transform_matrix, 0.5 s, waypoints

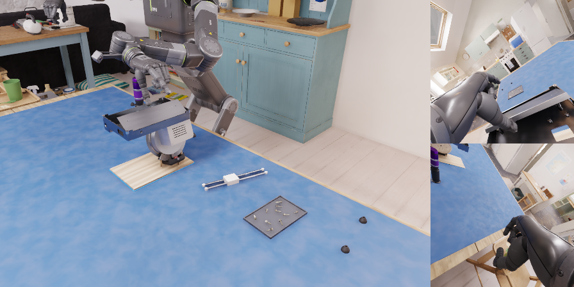R 401 -304 324, 0 0 -100, 82 57 0, 19, tips 17 23 106, 17 71 108, 6 44 75, -10 41 66, -22 39 60. L 505 551 250, 3 54 -84, 2 -84 -54, 71, tips 15 12 123, 15 -105 124, 6 -43 74, -10 -41 66, -22 -39 59. Base. Camera 1047 1339 621, -61 -62 -49, -71 70 0
right matrix: -0.575 0.818 0.003 0.401 0.818 0.575 0.001 -0.304 -0.001 0.003 -1.000 0.324; gripper: 0.019; thumb: 0.017 0.023 0.106; index: 0.017 0.071 0.108; middle: 0.006 0.044 0.075; ring: -0.010 0.041 0.066; little: -0.022 0.039 0.060
left matrix: 0.999 0.025 0.026 0.505 0.007 -0.844 0.536 0.551 0.035 -0.535 -0.844 0.250; gripper: 0.071; thumb: 0.015 0.012 0.123; index: 0.015 -0.105 0.124; middle: 0.006 -0.043 0.074; ring: -0.010 -0.041 0.066; little: -0.022 -0.039 0.059
base: 0.000 0.000 0.000

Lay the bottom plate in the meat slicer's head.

right matrix: -0.575 0.818 0.003 0.401 0.818 0.575 0.000 -0.303 -0.002 0.003 -1.000 0.324; thumb: 0.017 0.024 0.107; little: -0.021 0.039 0.060
left matrix: 1.000 0.011 0.024 0.510 -0.007 -0.790 0.613 0.537 0.026 -0.613 -0.790 0.243; gripper: 0.034; thumb: 0.015 -0.014 0.110; index: 0.016 -0.077 0.108; middle: 0.006 -0.043 0.075; ring: -0.010 -0.041 0.065
